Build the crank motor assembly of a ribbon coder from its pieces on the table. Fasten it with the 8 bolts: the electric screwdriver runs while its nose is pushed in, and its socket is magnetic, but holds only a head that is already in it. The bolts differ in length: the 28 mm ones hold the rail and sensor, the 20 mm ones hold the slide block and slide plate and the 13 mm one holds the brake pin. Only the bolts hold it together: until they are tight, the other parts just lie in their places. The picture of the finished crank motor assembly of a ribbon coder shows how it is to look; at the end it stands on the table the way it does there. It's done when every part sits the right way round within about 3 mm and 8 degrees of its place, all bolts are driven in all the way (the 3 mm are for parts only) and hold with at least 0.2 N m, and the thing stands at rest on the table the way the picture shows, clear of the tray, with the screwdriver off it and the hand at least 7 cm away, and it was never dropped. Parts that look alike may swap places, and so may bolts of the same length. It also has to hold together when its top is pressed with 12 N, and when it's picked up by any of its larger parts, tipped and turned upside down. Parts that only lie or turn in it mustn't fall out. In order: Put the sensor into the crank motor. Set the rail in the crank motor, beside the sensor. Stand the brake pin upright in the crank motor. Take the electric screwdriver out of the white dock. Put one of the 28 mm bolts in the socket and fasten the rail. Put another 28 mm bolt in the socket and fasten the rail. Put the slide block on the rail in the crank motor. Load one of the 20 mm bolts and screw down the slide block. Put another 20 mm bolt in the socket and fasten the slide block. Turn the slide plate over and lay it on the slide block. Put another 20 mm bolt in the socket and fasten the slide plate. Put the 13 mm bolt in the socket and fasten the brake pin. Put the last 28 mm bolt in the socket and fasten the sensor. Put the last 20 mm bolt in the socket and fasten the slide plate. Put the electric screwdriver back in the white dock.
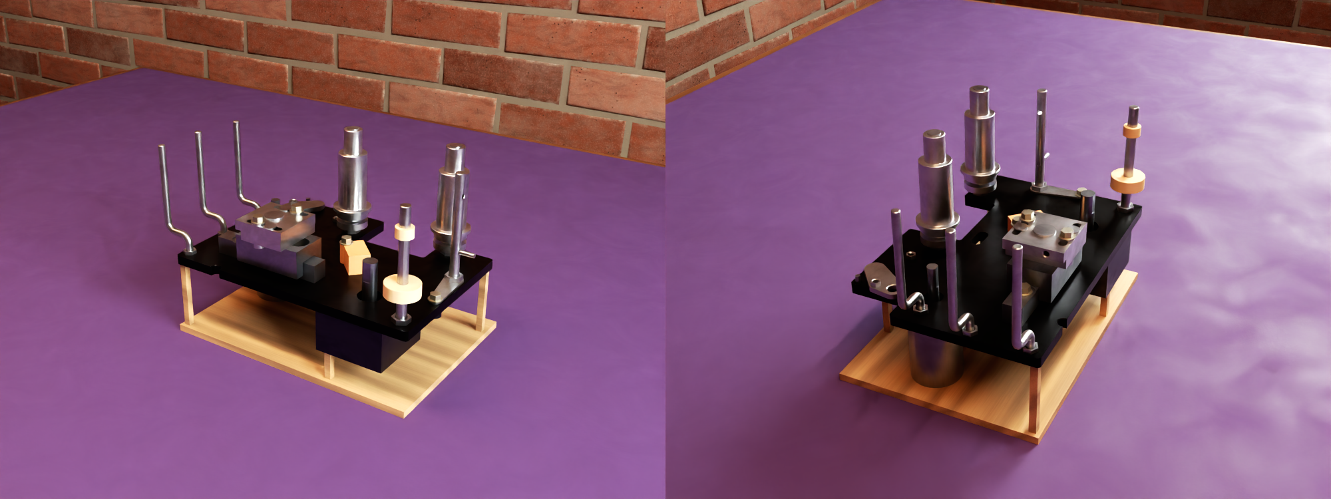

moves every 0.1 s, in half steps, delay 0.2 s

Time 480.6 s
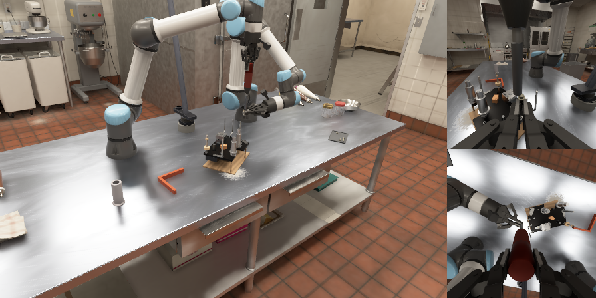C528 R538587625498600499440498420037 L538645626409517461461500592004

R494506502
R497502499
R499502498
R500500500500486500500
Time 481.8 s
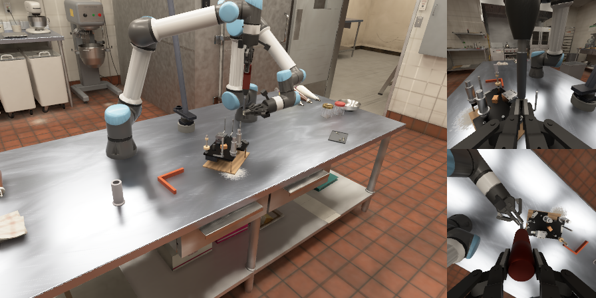C528 R536589625498600499480499402037 L538645626409517461461500592004

R500496500500462500500
R500498500500462500500
R500498500501462497500
R500498500501462497500
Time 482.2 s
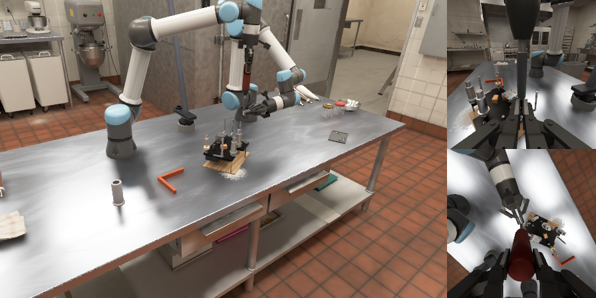C528 R536589625498600499513499401037 L538645626409517461461500592004

R500498500500462500500
R500498500500462500500
R498496501501462497500
R500496500501462497500
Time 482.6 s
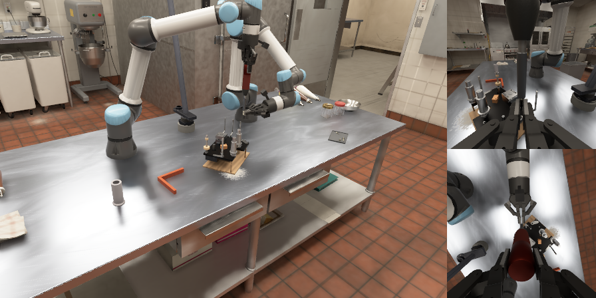C528 R536590625498600499541499409037 L538645626409517461461500592004

R501496502501464497500
R500498500500476500500
R500498500
R500500500502498499500
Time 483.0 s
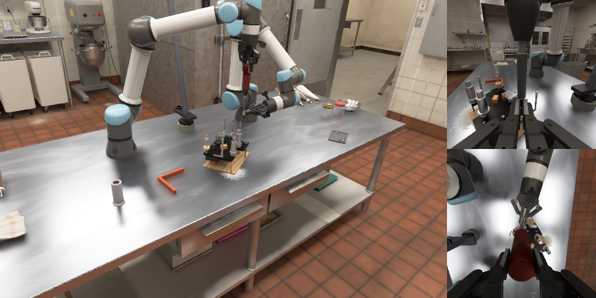C528 R536590625499600498562500422037 L538645626409517461461500592004

hold
hold
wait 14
L500500500500500500514
L500500500500500500512
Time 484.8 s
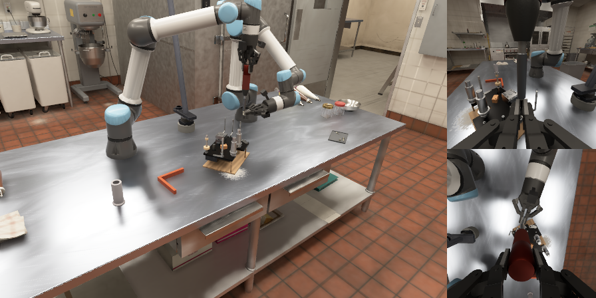C528 R536590625499600499563500422037 L538645626409517461461500592004

hold
hold
hold
hold
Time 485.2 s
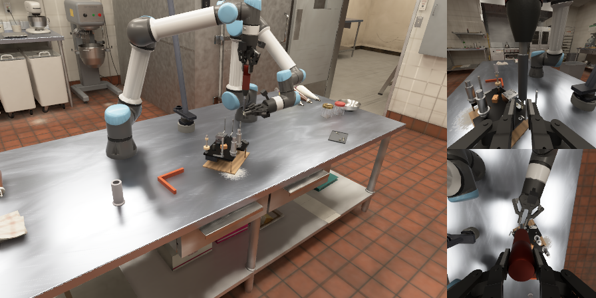C528 R536590625499600499563500422037 L538645626409517461461500592018

R500498500
hold
hold
hold
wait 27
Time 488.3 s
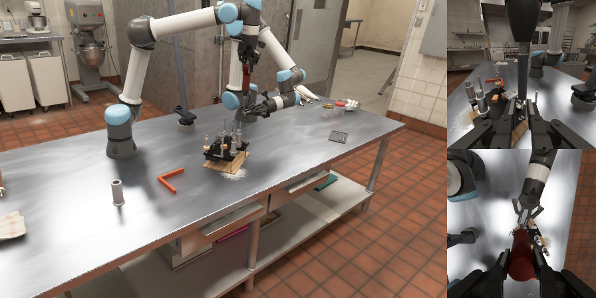C528 R536590625499600499563500422037 L538645626409517461461500592018

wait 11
R497498497 L504500500
R486502482 L525502507
R473508466 L546504517501500497516
R457514451 L565508525499504492500
R446518438 L578514530497510484500
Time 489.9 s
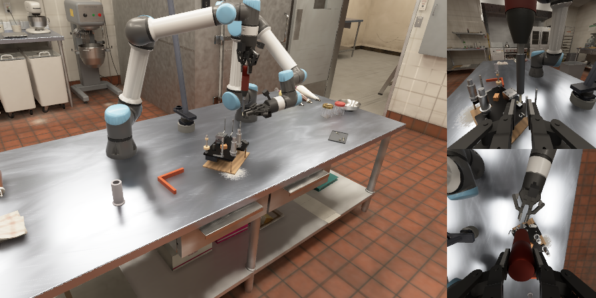C528 R534591623499600499563500422037 L542645627409517461461500592019

R441520432 L590520533496516476500
R441520434498500501500 L598524537496520471500
R446518440 L603528537497522468500
R455516452 L602528535497522468500
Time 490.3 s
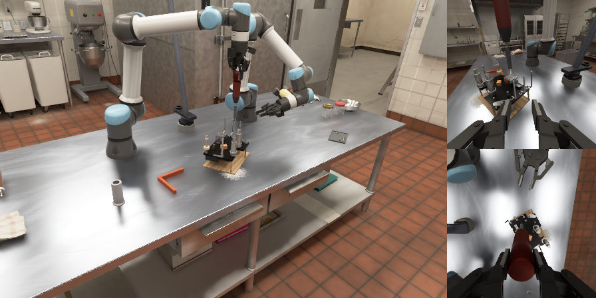C528 R520596607499600500563500422037 L562649635410531469470508595034

R467518464 L603528537495520467500
R476520475 L603528539495520467500
R486522487 L603526539497522468500
R492522492 L605526538497522468500
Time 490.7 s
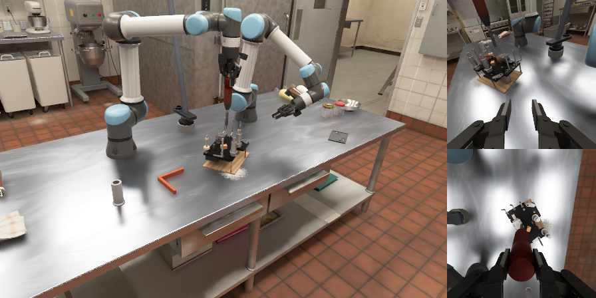C528 R513601599499600500563500422037 L584655643416551480487517598034

R496516495 L602526535497520467500
R499510498 L604526534497520467500
R500506500 L602526535497520467500
R501504502 L603526537497520467500
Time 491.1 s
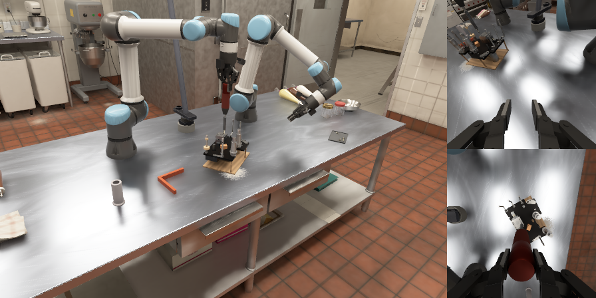C528 R511605598499600499563500422037 L607661651428568490506520598034

R498502501 L604524534497520467500
R498500501 L606524535497520468500
L607522537497520467500
L603524539497520467500
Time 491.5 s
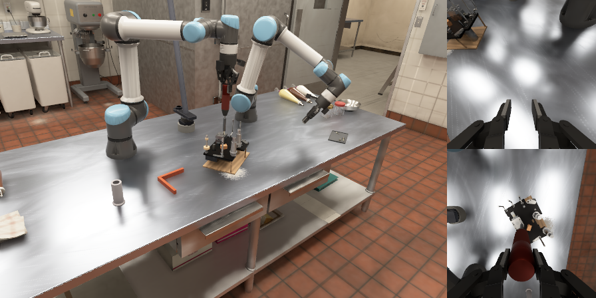C528 R511607598499600499563500422037 L627665658442581497523520595034

L602524539497520467500
L602526539497520467500
L600524536497520467500
L599524534497520467500
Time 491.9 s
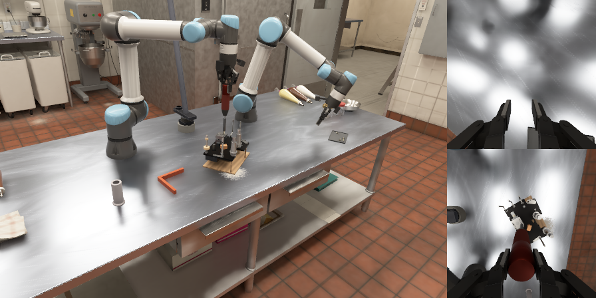C528 R511607598499600499563500422037 L652671668464593501543515589034

L599524534495520467500
L598522537496518469500
L585518531497516473500
L568514523497512477500
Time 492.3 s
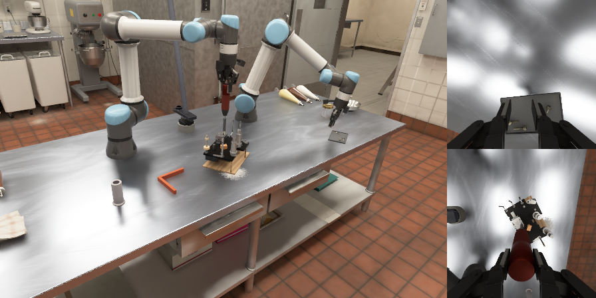C528 R511607598499600499563500422037 L673676676486599501557507582034

L550510516498508481500
L533506510499506487500
L515502505
L504502500
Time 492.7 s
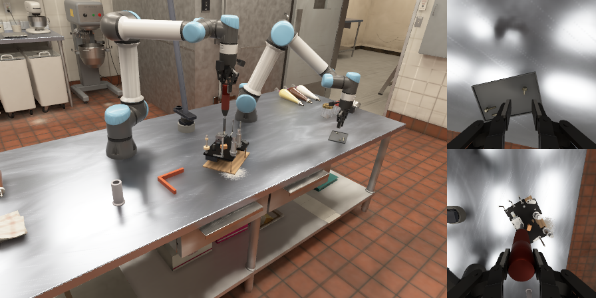C528 R511606598499600499563500422037 L685679679498600500564501577034

hold
hold
hold
hold
hold
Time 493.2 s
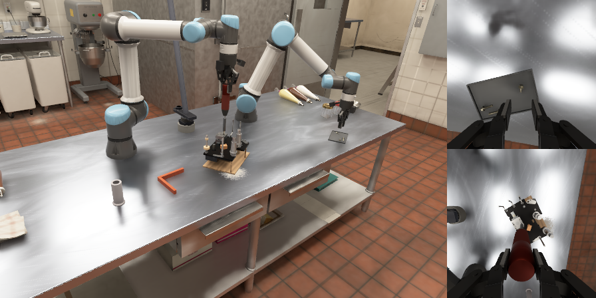C528 R511607598499600499563500422037 L685679679499600500564500577034

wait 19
R500498500
R503502501
R503504501
R501504502
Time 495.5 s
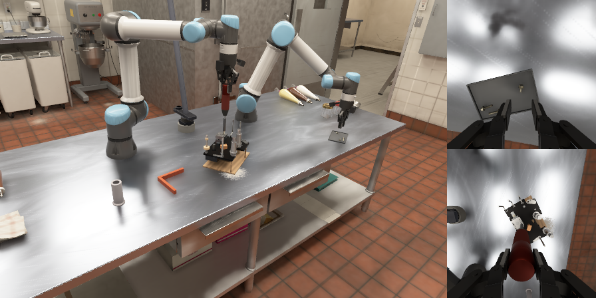C528 R511607598499600499563500422037 L685679679499600500564500577034

R500504500
R500506500
R500504500
hold
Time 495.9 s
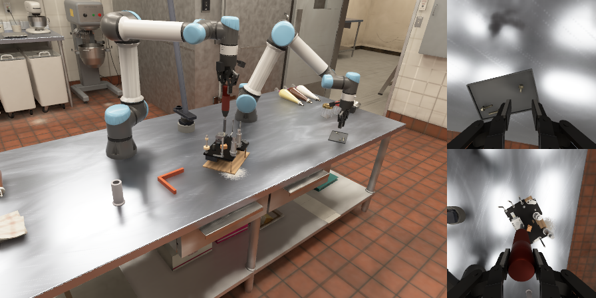C528 R512608598499600499563500422037 L685679679499600500564500577034

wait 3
R500498500
R500502500
R500506500
R500506500
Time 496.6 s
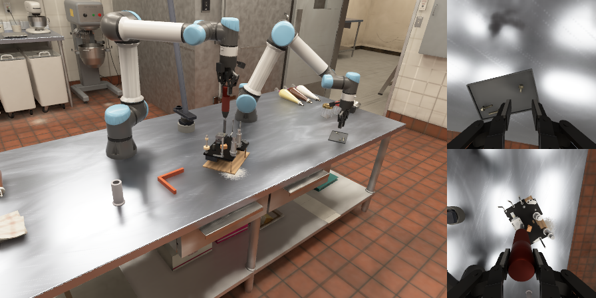C528 R512609598499600499563500422037 L685679679499600500564500577034

R500504500
R500504500
R500504500
R500504500
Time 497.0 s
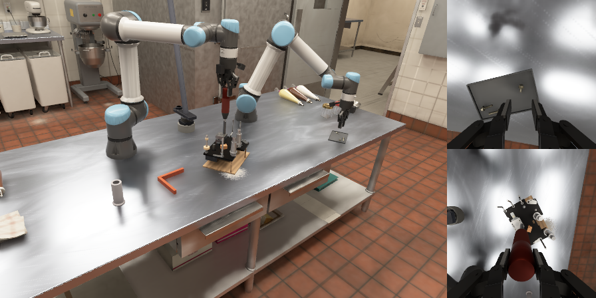C528 R512611598499600499563500422037 L685679679499600500564500577034

R500506500
R500508500
hold
R500508500
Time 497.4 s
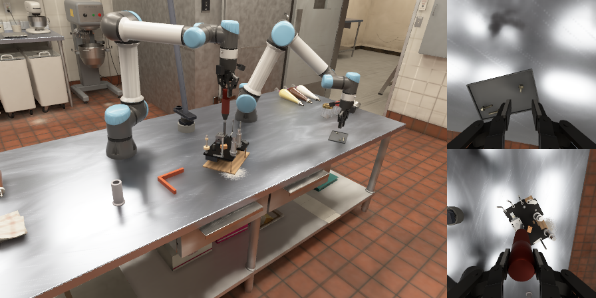C528 R512612598499600499563500422037 L685679679499600500564500577034

hold
R500508500
R500508500
R499508498
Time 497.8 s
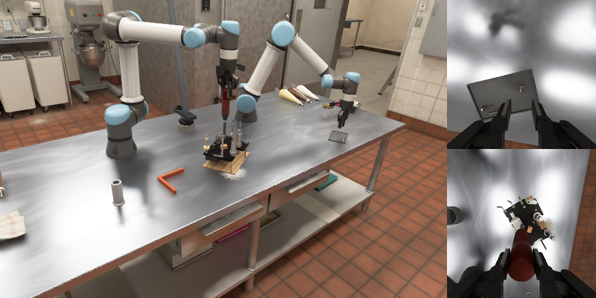C528 R512612598499600499563500422037 L685679679499600500564500577034

R499508498
R498510501
hold
hold
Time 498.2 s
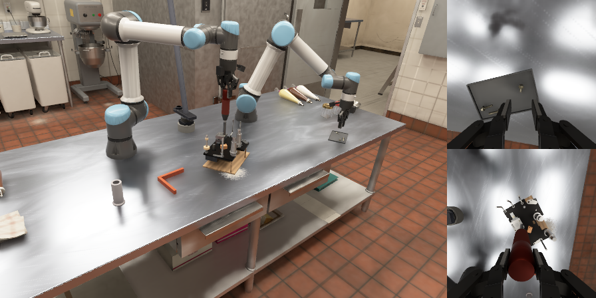C528 R512613598499600499563500422037 L685679679499600500564500577034

hold
R500508500
R500510500
hold
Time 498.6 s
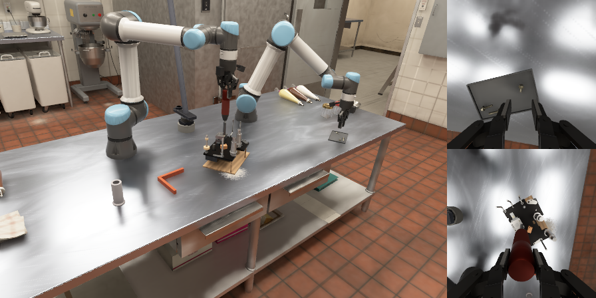C528 R512613598499600499563500422037 L685679679499600500564500577034

hold
hold
R500508500
R500510500
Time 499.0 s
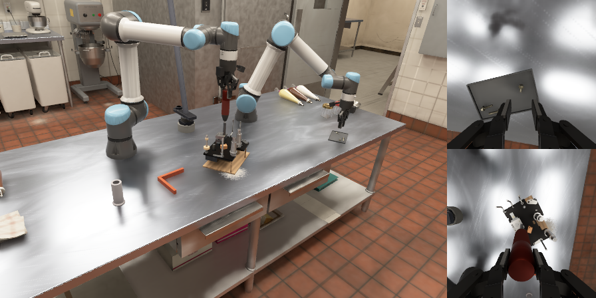C528 R512613598499600499563500422037 L685679679499600500564500577034

hold
hold
hold
hold
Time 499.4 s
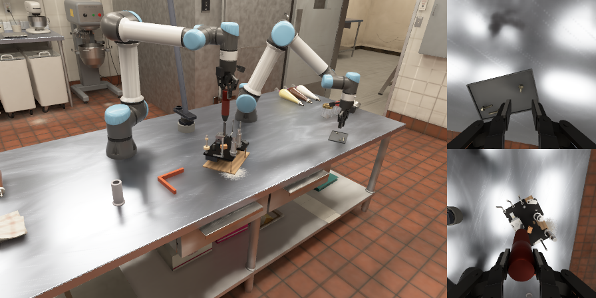C528 R512613598499600499563500422037 L685679679499600500564500577034

R500508500
R500510500
hold
hold
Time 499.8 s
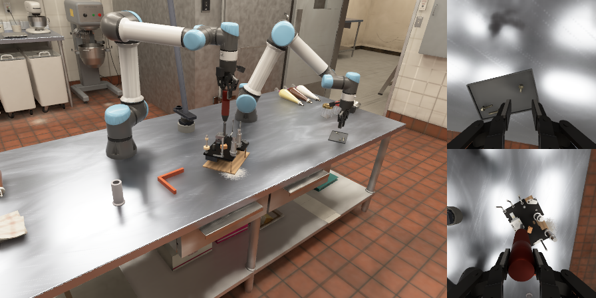C528 R512614598499600499563500422037 L685679679499600500564500577034

hold
hold
hold
hold
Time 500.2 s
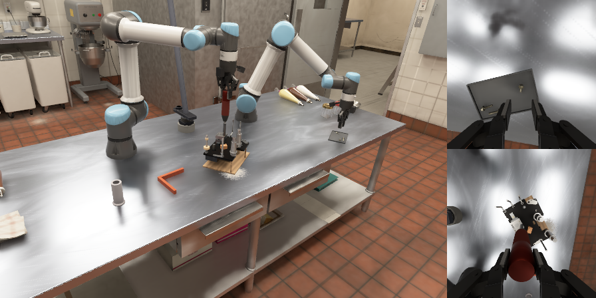C528 R512614598499600499563500423037 L685679679499600500564500577034

hold
hold
hold
hold
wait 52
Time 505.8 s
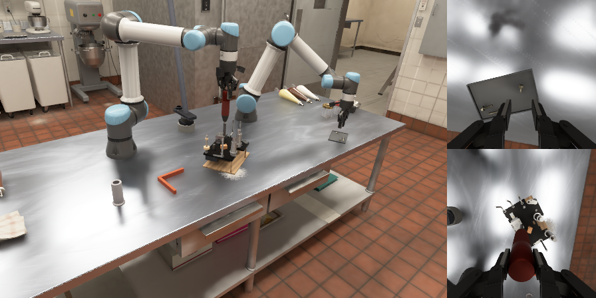C528 R512614598499600499563500422037 L685679679499600500564500577034

L500500500500500500480
R500498500 L500508500500504500500
R500480500 L499520498499510498500
R500468500 L498528496499516498500
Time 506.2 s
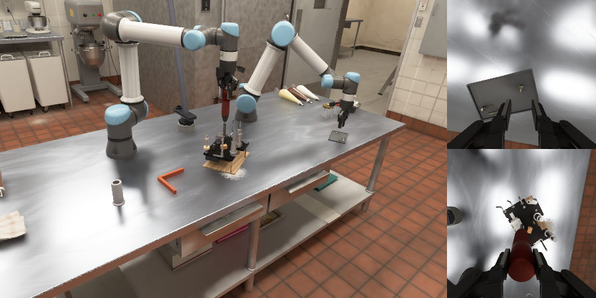C528 R512614598499600499563500422037 L685679679499600500564500577023

R500456500 L498528496500518500500
R502462499 L497528499500512500500
R500476500 L497526499500506500500
R500488500 L499520498500504500500
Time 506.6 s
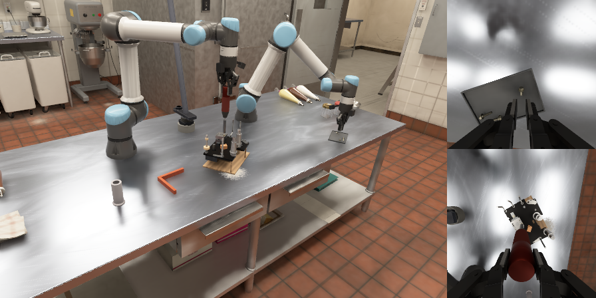C528 R512608598499600499563500422037 L685684679500600500572500570014

R500490500 L500512500
R500492500 L501508502
R500494500 L500508500
L500506500
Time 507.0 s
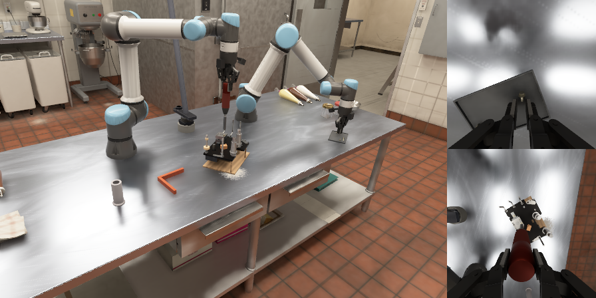C528 R512604598499600499563500422037 L685689679500600500574500567014

L500504500
hold
hold
hold
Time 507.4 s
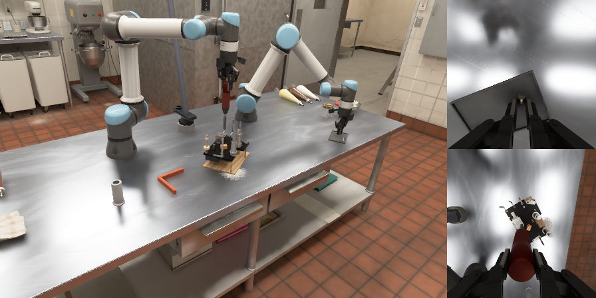C528 R512604598499600499563500422037 L685690679500600500574500567014

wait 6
L500500500500500500486
hold
hold
hold
hold
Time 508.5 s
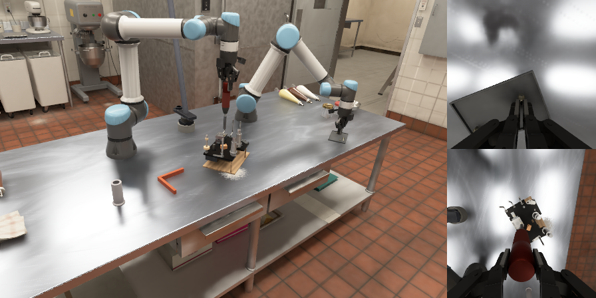C528 R512604598499600499563500422037 L685690679500600500574500567004

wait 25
L500498500
R513494501 L499482498
R534488503 L493462494
R554484505 L473452483502494506500
R570482507 L448456470504488516500
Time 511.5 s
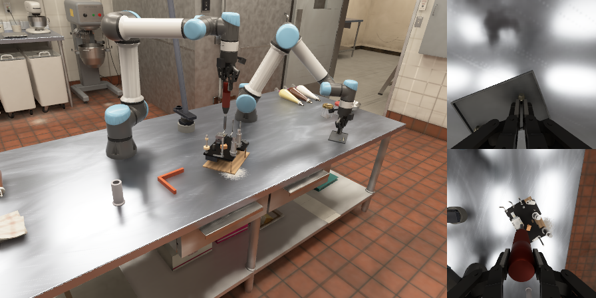C528 R514603598499600499563500422037 L685687678500600500574500567004

R582482509 L427470457506484524500
R587480506 L415480449505480528500
R589478505 L407484446506478530500
R588478508 L404486443505478533500
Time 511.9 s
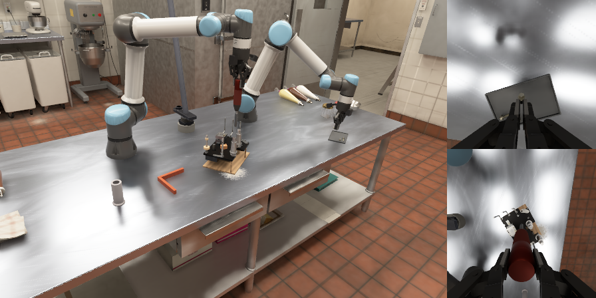C528 R530600600498600499563500422037 L672679671488599502567506574004

R580482509 L406484442505478533500
R571486509 L407482444505478533500
R557496506 L405482445504476531500
R541508504 L405482445504476531500
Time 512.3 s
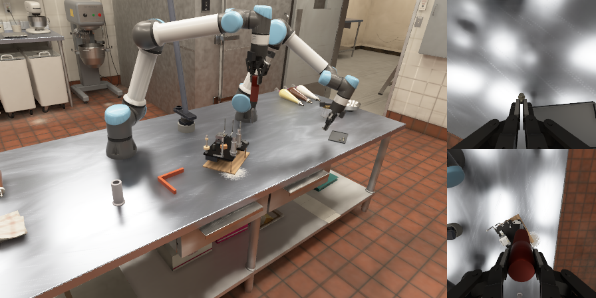C528 R548596602499600499563500422037 L652676659467594503551515585004

R522514501 L404482443505478533500
R509510501 L406482442505478533500
R502508499 L405482440507478532500
R500506500 L405482440506476530500
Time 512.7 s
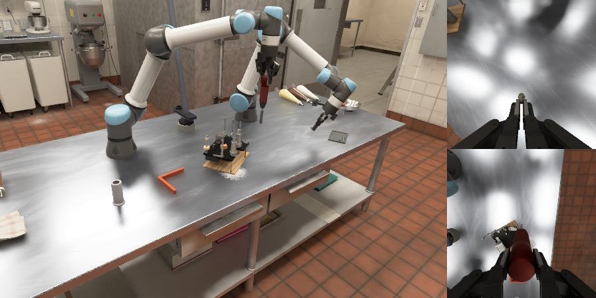C528 R556597602499600499563500422037 L631672647447585500532520592004

R500502500 L405482445504476531500
R500500500 L404482447504476531500
R500500500 L405482445505476533500
L409480443504476531500
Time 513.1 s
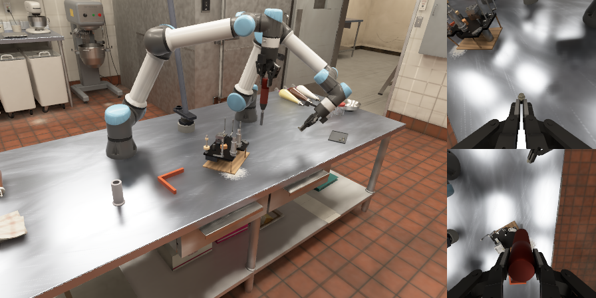C528 R556599603499600499563500422037 L611668635431572494512520597004

L409480443504478531500
L409482443504478531500
L409484443504476531500
L408484441504476531500
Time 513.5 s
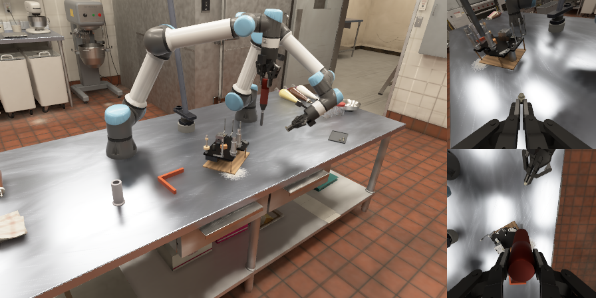C528 R556599603499600499563500422037 L591663623419556484492516598004

L410482443504476531500
L411482444506476530500
L423484452504480524500
L438488461502482521500
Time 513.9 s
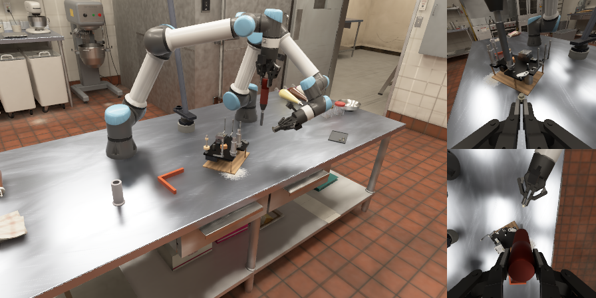C528 R556599603499600499563500422037 L573660612412540474475509596004

L456492473503486516500
L469496483500490511500
L483496492
L496498495501498502500
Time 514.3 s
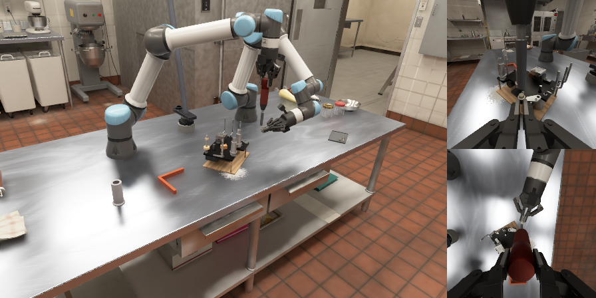C528 R556599603499600499563500422037 L559657603411527463462500592004

L499500498
hold
hold
hold
